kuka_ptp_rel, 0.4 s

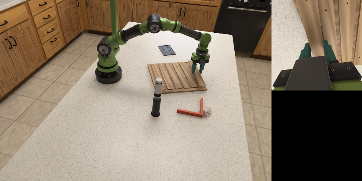R joints -6 55 19 60 -40 79 73, 539 157 54, 0 0 -100, -94 -33 0, 37. Camera 465 -930 772, -22 72 -66, 95 30 1

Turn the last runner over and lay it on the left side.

PTP_REL {A1 -1.85, A2 2.18, A3 0.52, A4 -0.42, A5 -0.17, A6 -1.87, A7 -1.27}
GRIP(33.5)
